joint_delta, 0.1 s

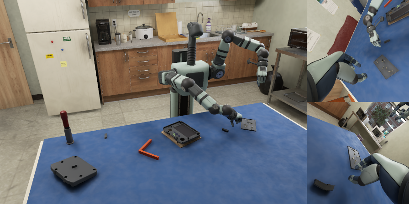R joints 103 -9 27 49 -42 -52 -56, 506 127 820, -12 18 -98, -29 93 21, 13, tips 13 21 105, 13 57 105, 5 36 62, -8 34 55. L joints 165 -3 -57 111 -67 -32 -31, 411 332 1038, -1 0 -100, -87 49 1, 13, tips 13 -21 104, 13 -58 105, 6 -37 62, -8 -34 55. Torso joints 604. Base. Camera 1583 -696 1615, -87 22 -44, 26 96 -3

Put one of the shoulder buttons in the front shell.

R472508522446471416464499t500500500i500500500m500500500r500500500 L500500500500500500500501t500500500i500500500m500500500r500500500 B500500500
